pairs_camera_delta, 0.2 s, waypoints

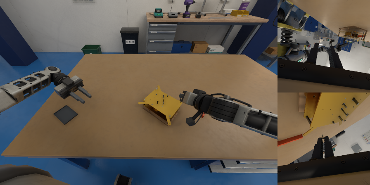R 218 19 514, -15 -15 98, -94 -30 -19, 6. L -249 26 486, 82 56 -11, 50 -61 61, 28. Base. Head 14 45. Camera 502, 0 -71 -71

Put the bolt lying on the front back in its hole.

R: position x=+2 y=+0 z=-1 rotation rx=+6.5 ry=+1.1 rz=-6.7 grip=-6 | base forward=+0 left=+0 turn_left=+0.0
